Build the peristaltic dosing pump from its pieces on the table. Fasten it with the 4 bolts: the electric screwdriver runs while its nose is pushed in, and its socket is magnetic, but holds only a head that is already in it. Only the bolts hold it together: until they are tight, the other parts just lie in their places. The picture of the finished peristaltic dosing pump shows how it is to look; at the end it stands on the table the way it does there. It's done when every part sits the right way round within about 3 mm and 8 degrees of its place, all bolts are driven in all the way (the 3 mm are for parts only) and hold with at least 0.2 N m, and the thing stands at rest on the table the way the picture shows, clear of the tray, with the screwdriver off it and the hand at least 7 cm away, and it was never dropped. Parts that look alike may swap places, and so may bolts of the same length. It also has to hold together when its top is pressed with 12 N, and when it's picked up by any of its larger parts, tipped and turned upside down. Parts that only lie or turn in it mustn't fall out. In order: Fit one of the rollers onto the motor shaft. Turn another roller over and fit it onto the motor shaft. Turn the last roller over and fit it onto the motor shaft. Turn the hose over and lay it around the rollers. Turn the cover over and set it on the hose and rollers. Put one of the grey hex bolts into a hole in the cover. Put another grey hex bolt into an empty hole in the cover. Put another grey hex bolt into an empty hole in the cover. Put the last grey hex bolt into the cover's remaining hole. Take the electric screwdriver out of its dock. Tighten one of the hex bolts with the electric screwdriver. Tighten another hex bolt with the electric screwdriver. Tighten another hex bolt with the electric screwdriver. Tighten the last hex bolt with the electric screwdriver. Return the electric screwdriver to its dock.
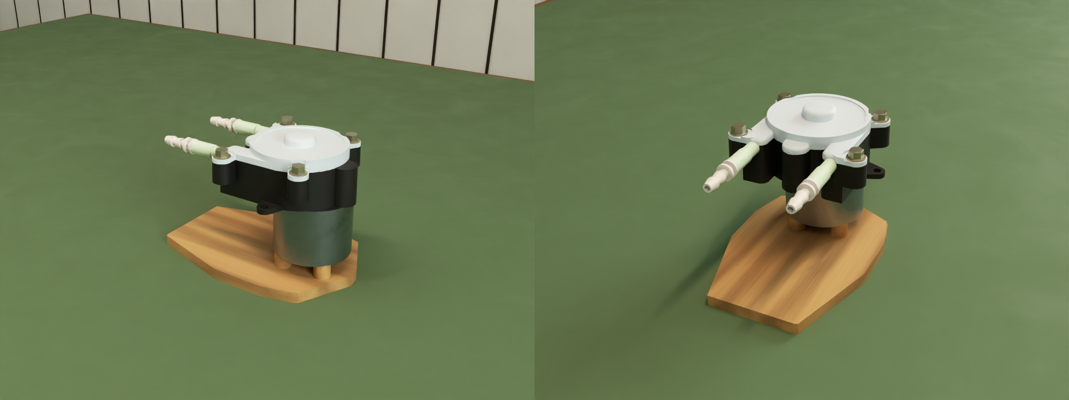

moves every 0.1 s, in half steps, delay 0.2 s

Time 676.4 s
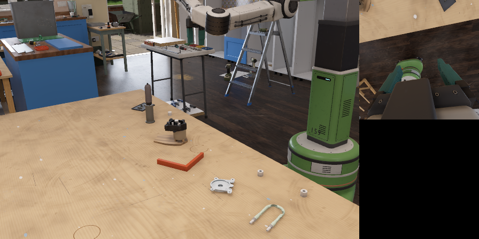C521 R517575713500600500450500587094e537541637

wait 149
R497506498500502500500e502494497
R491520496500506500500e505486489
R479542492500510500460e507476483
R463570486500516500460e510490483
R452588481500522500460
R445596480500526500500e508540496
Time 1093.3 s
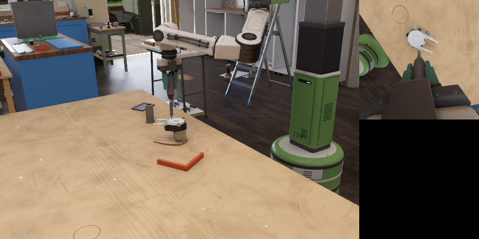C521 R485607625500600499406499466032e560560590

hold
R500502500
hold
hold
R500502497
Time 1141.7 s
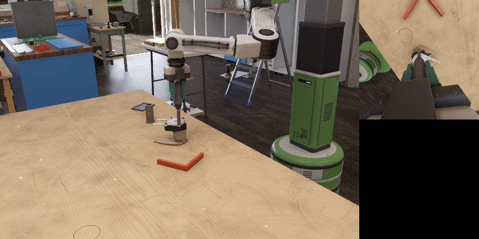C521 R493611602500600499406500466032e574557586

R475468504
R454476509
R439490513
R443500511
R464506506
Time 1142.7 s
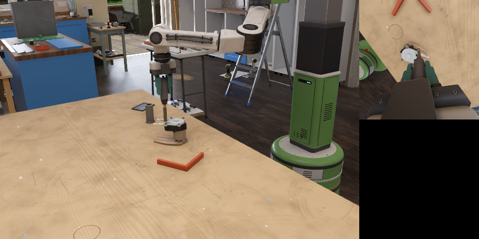C521 R479606605500600499406499466032e560552588

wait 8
R502502501
R502506501
R502508501
R500508500
R500506500
R500504500
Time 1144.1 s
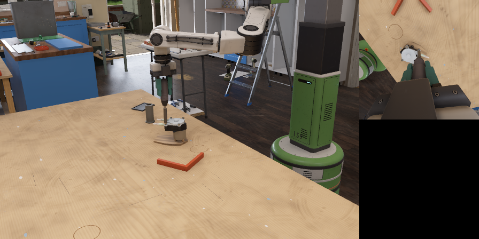C521 R480607605500600499406499466032e560553588

R500506500
R500506500
R500508500
hold
R500508500
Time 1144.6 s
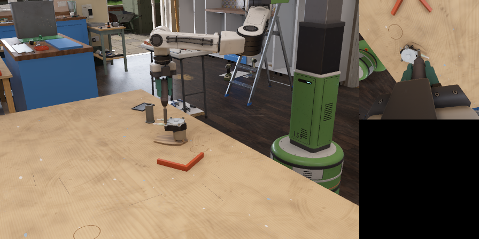C521 R480608605500600499406499466032e560554588

R500510500
hold
R500506500
R500508500
R500508500
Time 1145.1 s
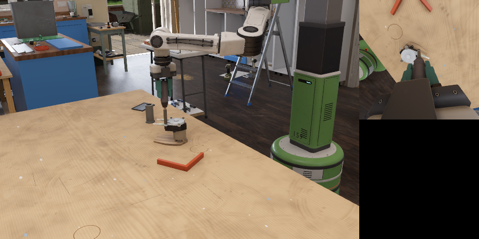C521 R480609605500600499406500466032e560554588

R500508500
R498508499
R498508499
R500510500
hold
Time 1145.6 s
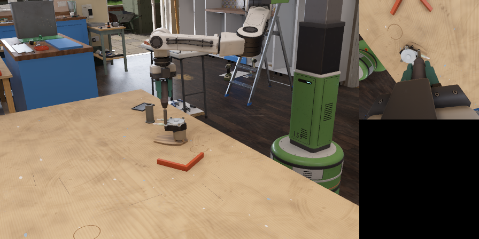C521 R479609605500600499406500466032e560554588

R500510500
R501510498
R500512500
hold
R500514500
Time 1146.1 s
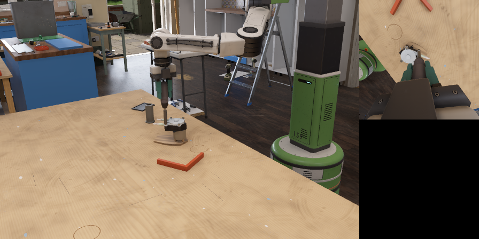C521 R480610605500600499406500466032e560555588

hold
R501516498
hold
hold
R500516500
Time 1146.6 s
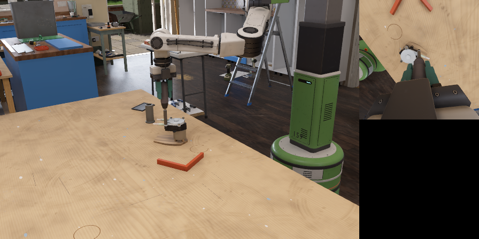C521 R480610605500600499406500466032e560555589

hold
R500516500
hold
hold
R500516500
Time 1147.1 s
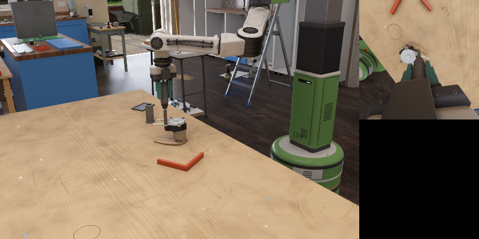C521 R480610605500600499406500466032e560555589

hold
R500516500
hold
R500516500
hold
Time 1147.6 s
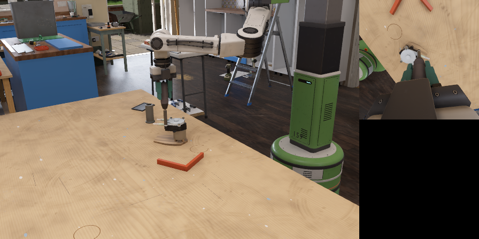C521 R480611605500600499406500466032e560555589

hold
hold
R500516500
hold
R500518500
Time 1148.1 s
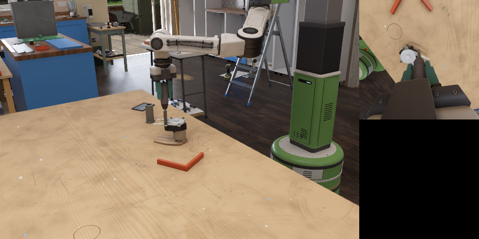C521 R480611605500600499406500466032e560555589

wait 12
R500516500
R500512500
R500504500
R500490500
R503476502
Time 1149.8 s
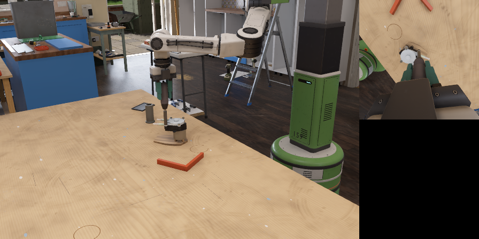C521 R479611605500600499406500466032e560555589

R515472511e510484493
R531468522
R547480534
R559492545
R562500547e539510494
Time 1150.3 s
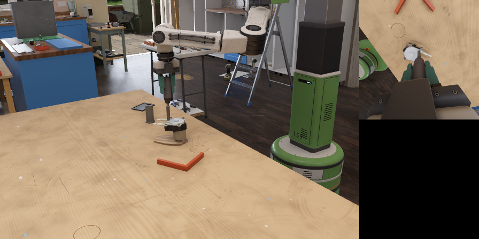C521 R484605608499600499406499466032e563553587

R557502544
R539504531
R520504517
R508504506
R503500502
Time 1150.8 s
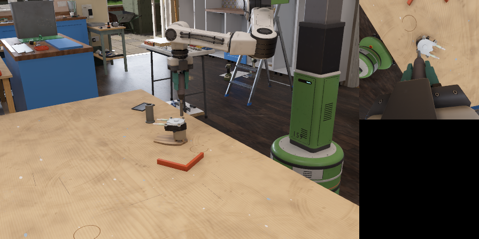C521 R497606618499600499406499466032e572556586

hold
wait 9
R499502502
R500506503
R500508503
R502508501
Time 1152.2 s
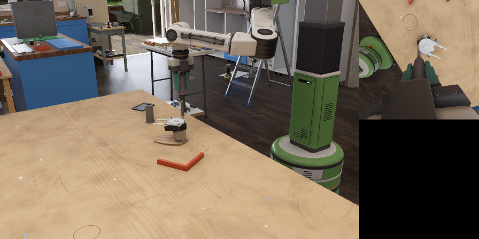C521 R498606619500600499406499466032e573557586

hold
R500504500
R502506501
R502506501
R502506501
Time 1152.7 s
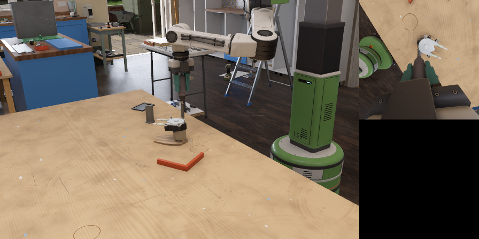C521 R498608619500600499406499466032e573558586

R502508501
hold
R500508500
R500510500
R500512500
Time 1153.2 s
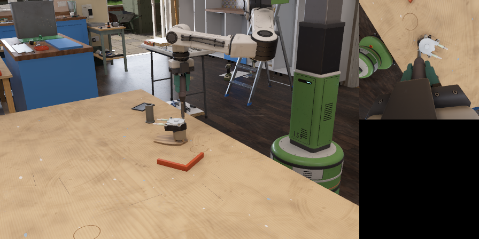C521 R498608619500600499406499466032e573558587

R500512500
R500510500
R500508500
hold
R500510500
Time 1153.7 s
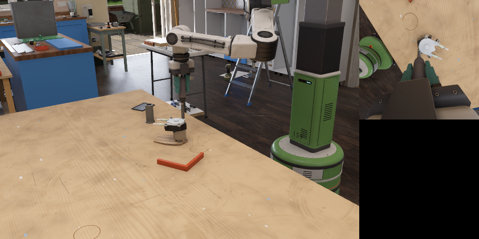C521 R498609619500600499406499466032e573559587

hold
R500510500
R500512500
hold
R498512499
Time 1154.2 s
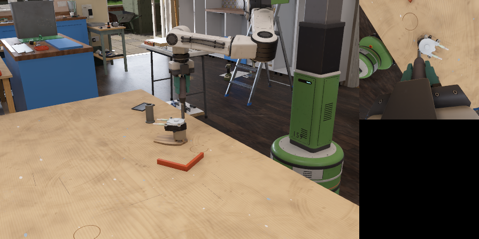C521 R498610619500600499406499466032e573559587

R500512500
R500514500
R500514500
R500516500
Re502502501
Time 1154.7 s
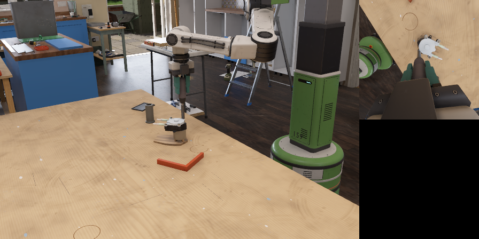C521 R498610619500600499406499466032e573559587

R500518500
hold
hold
hold
hold
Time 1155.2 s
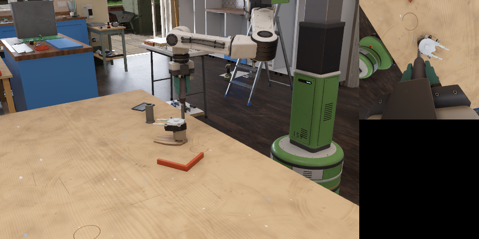C521 R498610619500600499406499466032e573559587

hold
hold
R500516500
hold
R500516500
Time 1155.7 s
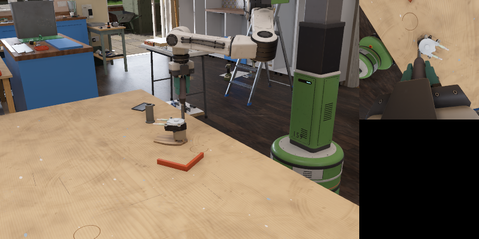C521 R498610619500600499406500466032e573559587

hold
hold
R500516500
hold
hold
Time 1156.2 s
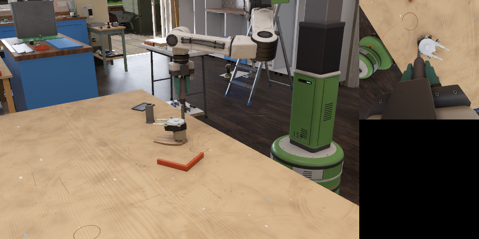C521 R498611619500600499406500466032e573559587

R500516500
hold
hold
hold
hold
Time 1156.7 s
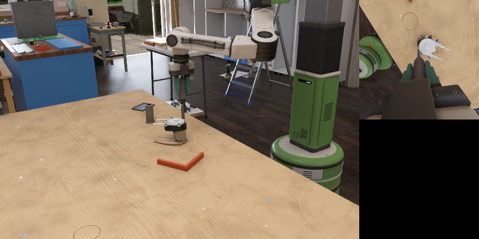C521 R498611619500600499406500466032e573559587

hold
hold
hold
hold
hold
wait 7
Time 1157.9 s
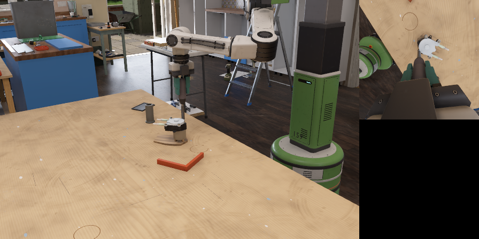C521 R498611619500600499406500466032e573559587

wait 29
R500512500
R500504500
R500488500
R500468500
R493452510
R482444524e465466497
R466452544e443452501
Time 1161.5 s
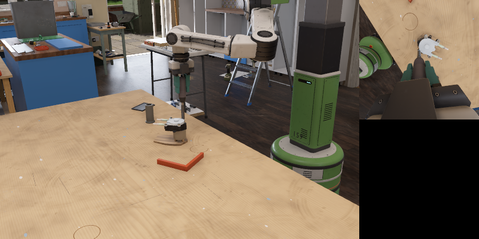C521 R498609619500600499406500466032e573558586

R450466563e423448508
R441478576
R438488583e405486530
R436492582
R436496582
